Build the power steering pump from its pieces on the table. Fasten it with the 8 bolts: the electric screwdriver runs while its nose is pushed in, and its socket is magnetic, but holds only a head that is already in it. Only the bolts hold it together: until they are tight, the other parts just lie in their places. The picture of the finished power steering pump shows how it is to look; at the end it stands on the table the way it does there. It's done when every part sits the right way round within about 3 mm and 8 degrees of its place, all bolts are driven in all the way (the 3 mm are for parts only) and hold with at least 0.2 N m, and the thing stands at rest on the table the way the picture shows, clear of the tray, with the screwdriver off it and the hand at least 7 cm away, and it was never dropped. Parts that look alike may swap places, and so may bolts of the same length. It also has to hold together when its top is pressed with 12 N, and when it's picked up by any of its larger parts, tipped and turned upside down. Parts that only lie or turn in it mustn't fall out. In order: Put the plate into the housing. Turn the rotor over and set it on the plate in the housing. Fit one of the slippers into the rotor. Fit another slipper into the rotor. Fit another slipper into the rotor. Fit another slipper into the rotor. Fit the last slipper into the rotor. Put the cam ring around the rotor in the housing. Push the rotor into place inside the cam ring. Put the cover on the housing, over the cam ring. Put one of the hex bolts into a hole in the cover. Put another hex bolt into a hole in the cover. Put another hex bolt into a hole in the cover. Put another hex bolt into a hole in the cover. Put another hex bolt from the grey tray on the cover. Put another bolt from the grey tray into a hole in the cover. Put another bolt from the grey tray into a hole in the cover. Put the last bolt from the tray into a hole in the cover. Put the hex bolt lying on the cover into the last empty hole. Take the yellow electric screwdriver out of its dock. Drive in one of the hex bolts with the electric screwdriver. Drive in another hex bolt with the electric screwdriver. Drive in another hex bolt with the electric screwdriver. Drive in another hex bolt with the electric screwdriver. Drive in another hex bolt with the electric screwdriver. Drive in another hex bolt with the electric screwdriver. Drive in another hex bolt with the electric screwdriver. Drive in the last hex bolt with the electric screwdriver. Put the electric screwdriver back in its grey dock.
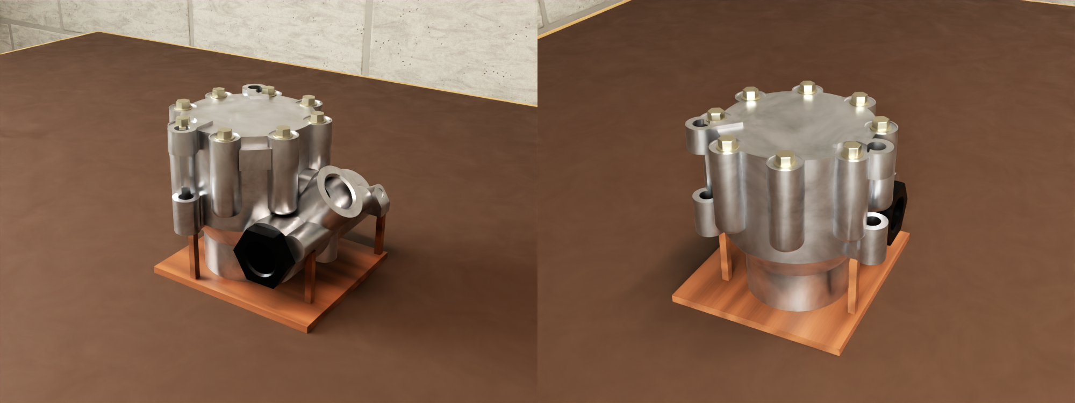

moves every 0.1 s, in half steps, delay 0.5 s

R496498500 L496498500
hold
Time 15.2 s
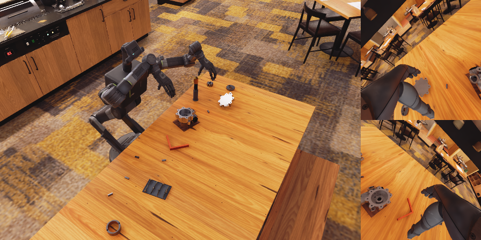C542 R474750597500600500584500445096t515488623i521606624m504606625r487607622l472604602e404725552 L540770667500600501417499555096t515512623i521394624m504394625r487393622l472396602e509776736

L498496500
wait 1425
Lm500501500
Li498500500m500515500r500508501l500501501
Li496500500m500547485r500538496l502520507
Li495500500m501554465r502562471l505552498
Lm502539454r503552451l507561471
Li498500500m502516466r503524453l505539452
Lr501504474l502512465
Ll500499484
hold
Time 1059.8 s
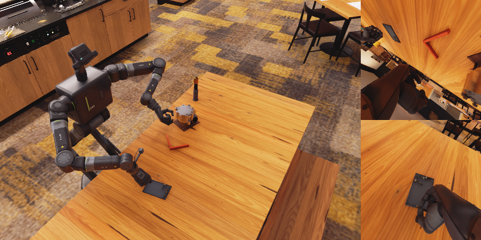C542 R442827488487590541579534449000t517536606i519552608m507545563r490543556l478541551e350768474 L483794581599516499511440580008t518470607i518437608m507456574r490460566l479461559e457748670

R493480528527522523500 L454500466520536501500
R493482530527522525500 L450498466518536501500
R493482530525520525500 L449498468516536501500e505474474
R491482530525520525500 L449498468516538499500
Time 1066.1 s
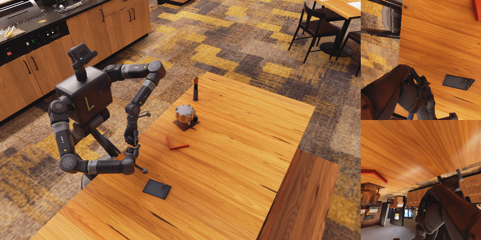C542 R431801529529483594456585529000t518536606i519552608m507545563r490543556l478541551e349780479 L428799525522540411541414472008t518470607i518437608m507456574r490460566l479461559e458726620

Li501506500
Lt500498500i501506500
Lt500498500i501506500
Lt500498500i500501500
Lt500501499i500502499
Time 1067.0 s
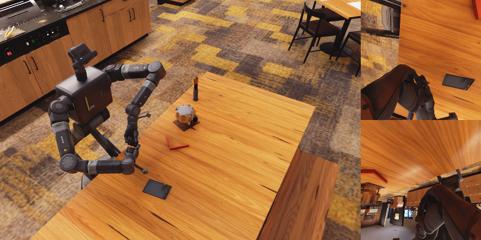C542 R431801530529483594456585529000t518536606i519552608m507545563r490543556l478541551e349780479 L428799525522540411541414471000t517464607i519446609m507456574r490460566l479461559e458726620

Lm500500497r500500497l501499498
Lm500500497l500500498
Lm500500497r500500497l500500498
Lm500500497l500500498
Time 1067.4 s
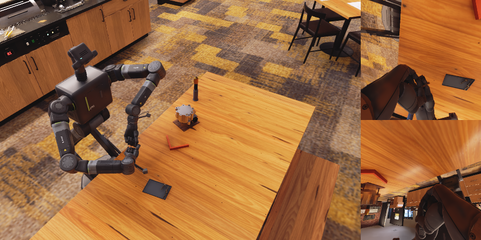C542 R431801530529483594456585529000t518536606i519552608m507545563r490543556l478541551e349780479 L428799525522540411541414471000t518464605i519447607m507456572r490460564l479461557e458726620

Lm500500497r500499497l500499498
Lm500500497l500499498
Lr500499498
Lm500499498r500499499l500499499
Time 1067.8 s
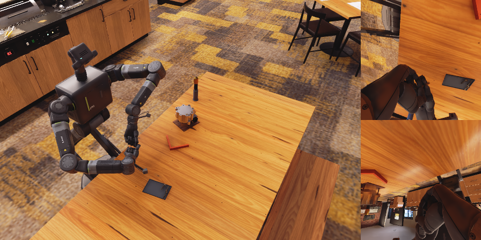C542 R431801530529483594456585529000t518536606i519552608m507545563r490543556l478541551e349780479 L428799525522540411541414471000t518464606i519447608m507456568r490460561l479460555e458726620

Ll500499499
Lr500499499
Lr499499499
Lr499499499
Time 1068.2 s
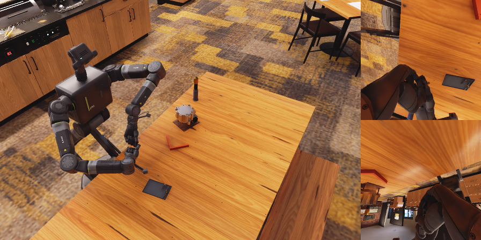C542 R431801530529483594456585529000t518536606i519552608m507545563r490543556l478541551e349780479 L428799525522540411541414472000t518464606i519447608m507455563r490459557l478459551e458726620

hold
Lr500499500
hold
hold
hold
hold
Rt500505497
hold
Rt500504498
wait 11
Rt500505497
hold
hold
hold
hold
hold
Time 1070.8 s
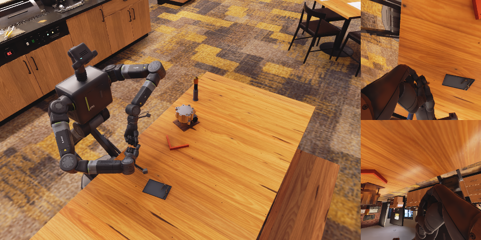C542 R431801530529483594456585529000t518536606i519552608m507545563r490543556l478541551e349780479 L428799525522540411541414472000t518464606i519447608m507455563r490457556l478458551e458726620

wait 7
Lt501497498
Ri500498499
hold
hold
Lt500497499
hold
hold
hold
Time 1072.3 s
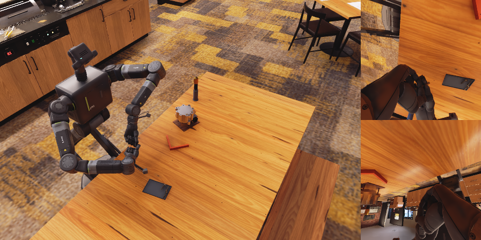C542 R431801530529483594456585529000t518536606i519552608m507545563r490543556l478541551e349780479 L428799525522540411541414472000t518464606i519447608m507455563r490457556l478458551e458726620

hold
hold
hold
hold
Li501505497
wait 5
Rt499505497
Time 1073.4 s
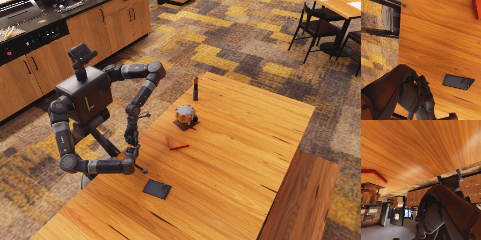C542 R431801530529483594456585529000t518536606i519552608m507545563r490543556l478541551e349780479 L428799525522540411541414472000t518464606i519447608m507455563r490457556l478458551e458726620

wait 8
Rt500503498i500498499
Rt500501500i500499500
Rt500499500i500501500
Rt500499500i500502500
Rt500498500i500503500
Rt500497500i500503500
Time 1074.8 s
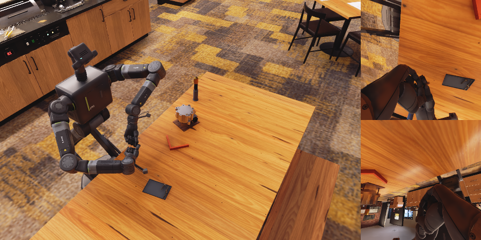C542 R431801530529483594456585529000t517537606i519552608m507545563r490543556l478541551e349780479 L428799525522540411541414472000t518464606i519448608m507455563r490457556l478458551e458726620

Rt500493500i499508500m500499502r500499502l500499501
Rt500492501i499509500m500499506r500499504l500499503
Rt500495500r500499503l500499503 Lt500495498
Rt500501500m500500506r500499506l501499505
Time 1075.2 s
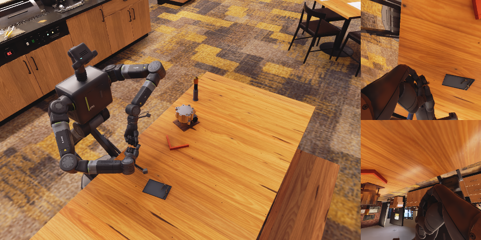C542 R431801530529483594456585529000t517535606i519554608m507545563r490543556l478541551e349780479 L428799525522540411541414472000t518464606i519448608m507455563r490457556l478458551e458726620

Rt500504500m500500506l500500503
Rr500499505l500500503 Li501505498
Rr500500502 Lt501496498
R498498498r500500502l501499503
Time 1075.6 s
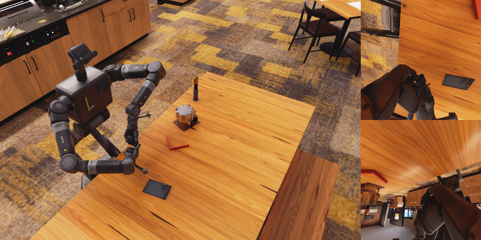C542 R431801530529483594456585529011t517527607i518562608m507544567r490541559l478540553e349780479 L428799525522540411541414472000t518464606i519448608m507455563r490457556l478458551e458726620

R496498492m499500501
R493502482
R491504472 L498498504
R486506457 L496494510
